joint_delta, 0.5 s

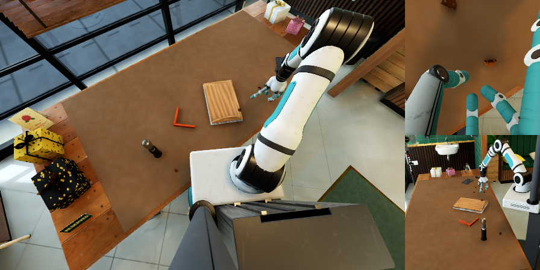R joints 32 44 96 0 40 125, 539 -294 69, 0 0 -100, -92 -39 0, 26, tips 0 -21 146, 111 -36 131, 13 17 146, -13 17 146, -112 -36 130. Torso joints 675. Base. Camera 0 179 836, 38 -4 -92, -10 -100 0

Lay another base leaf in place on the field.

R503542447499510789501t500500500i502499498m500500500r500500500l498499498
